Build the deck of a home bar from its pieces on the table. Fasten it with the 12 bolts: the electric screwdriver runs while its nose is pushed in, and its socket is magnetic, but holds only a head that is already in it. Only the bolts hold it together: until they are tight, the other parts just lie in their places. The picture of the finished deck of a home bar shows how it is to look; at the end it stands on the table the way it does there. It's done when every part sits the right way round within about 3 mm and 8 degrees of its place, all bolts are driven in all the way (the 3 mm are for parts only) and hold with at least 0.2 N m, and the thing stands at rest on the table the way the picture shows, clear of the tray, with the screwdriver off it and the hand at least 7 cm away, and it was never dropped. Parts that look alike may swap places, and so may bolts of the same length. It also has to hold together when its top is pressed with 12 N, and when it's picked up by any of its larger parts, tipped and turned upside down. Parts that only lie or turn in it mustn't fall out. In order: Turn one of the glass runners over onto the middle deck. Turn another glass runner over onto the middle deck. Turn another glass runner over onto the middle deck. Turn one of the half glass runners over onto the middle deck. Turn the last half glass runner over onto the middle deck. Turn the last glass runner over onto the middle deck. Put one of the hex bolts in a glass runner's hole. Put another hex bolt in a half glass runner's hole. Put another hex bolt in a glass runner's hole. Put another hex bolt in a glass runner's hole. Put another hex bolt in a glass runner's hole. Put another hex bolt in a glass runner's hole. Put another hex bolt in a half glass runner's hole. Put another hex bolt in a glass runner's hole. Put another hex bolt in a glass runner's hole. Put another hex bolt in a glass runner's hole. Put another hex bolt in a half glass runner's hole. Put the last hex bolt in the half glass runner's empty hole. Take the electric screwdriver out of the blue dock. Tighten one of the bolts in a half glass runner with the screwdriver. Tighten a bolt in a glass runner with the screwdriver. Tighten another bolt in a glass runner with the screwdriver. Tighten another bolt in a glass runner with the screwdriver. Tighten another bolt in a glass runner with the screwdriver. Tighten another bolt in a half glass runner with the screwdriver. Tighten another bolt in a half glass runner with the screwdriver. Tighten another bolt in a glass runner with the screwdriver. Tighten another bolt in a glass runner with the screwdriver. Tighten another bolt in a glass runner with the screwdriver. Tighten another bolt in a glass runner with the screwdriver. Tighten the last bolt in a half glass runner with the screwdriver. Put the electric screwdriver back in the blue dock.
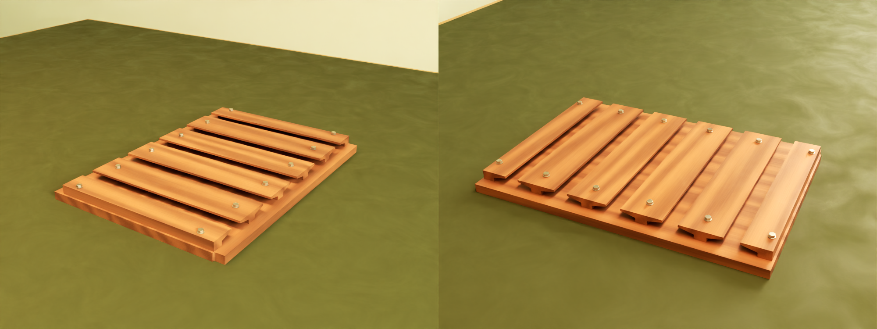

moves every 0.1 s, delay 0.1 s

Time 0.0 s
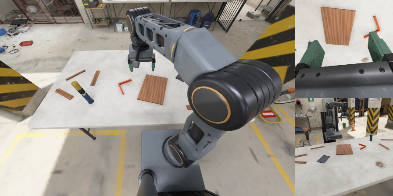C557 R493586343502600500400502496094e534538269

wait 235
R502500501500501500500
R514500507500505500500
R528500515500509500500
R541500519500513500500
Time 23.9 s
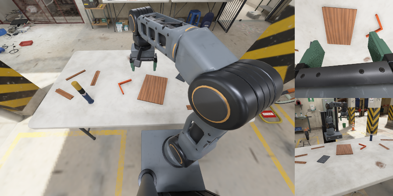C557 R497586345502600500400502501094e535538269

R548501519500515500500
R553501516500516500500
R554500513500517500500
R554499510500517499500
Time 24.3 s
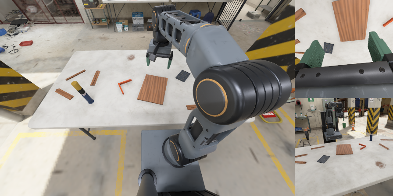C557 R516587352501600499403501522094e537538270

R555499508500516499500
R557499504500516499500
R557499501500516499500
R556500498500517499500
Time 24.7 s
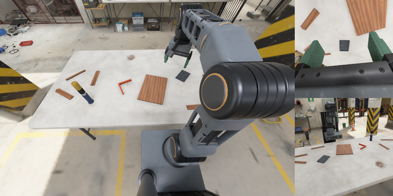C557 R540586355501600499411501545094e540538271

R554500496500517499500
R553500492500517499500
R553499488501516500500
R553499485501516500500
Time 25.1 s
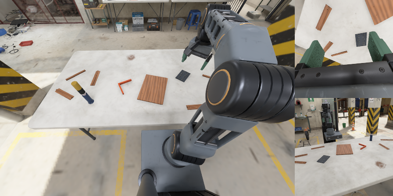C557 R562586353501600498424502565094e543538271

R554499482500516499500
R552500479499517499500
R549502476499517499500
R547501472500516499500
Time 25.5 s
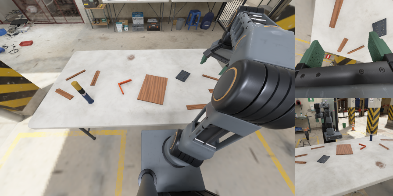C557 R584586345500600499442501581094e546538270

R546500470500516499500
R543498469500516499500
R537498470500514500500
R529499475500511500500
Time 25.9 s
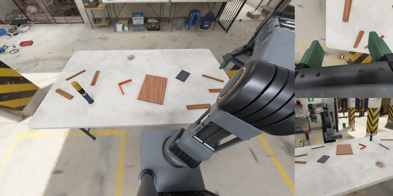C557 R602586333500600499462501592094e548538268

R520500482499508499500
R511500491499504499500
hold
hold
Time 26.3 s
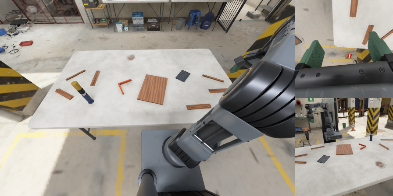C557 R609586326500600498471501596094e549538267

hold
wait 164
R500501500500501501500
R499501502499501504500
R497505504499502509500
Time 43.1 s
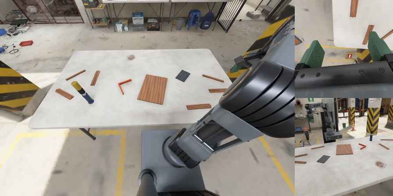C557 R609586326499600498471501596094e549538267

R496522507498503514500
R495539509497504517460
R495549511496504518460
R494551511497504518460
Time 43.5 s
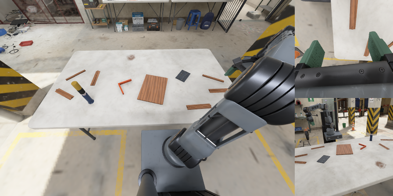C557 R607597329479598495475500597094e555539273

R495552510497503517460
R496551509498503517460
R496551508498504517460
R496551507497504516460
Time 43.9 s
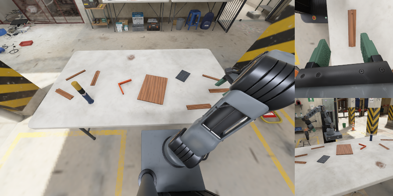C557 R605618333455589493480498598060e567545282

R496552507497503515468
R496551507498503515500
R495551507498503515500
R495552507498503514500
